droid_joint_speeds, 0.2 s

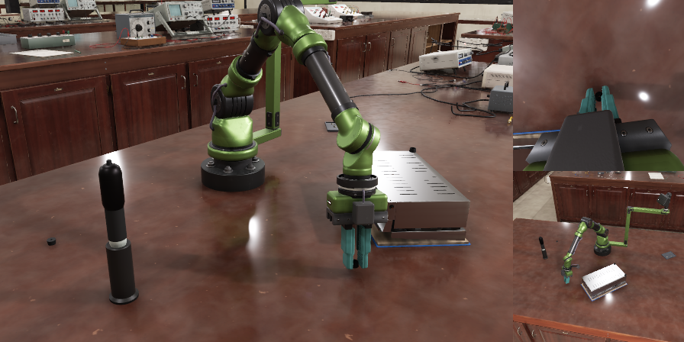R joints 23 42 1 90 -19 46 15, 467 -211 29, 12 -12 -99, -71 -70 0, 16. Camera 789 -906 479, -58 74 -35, 79 62 0

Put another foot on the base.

[-0.19, 0.03, 0.06, -0.46, -0.08, 0.76, -0.12, 0.86]
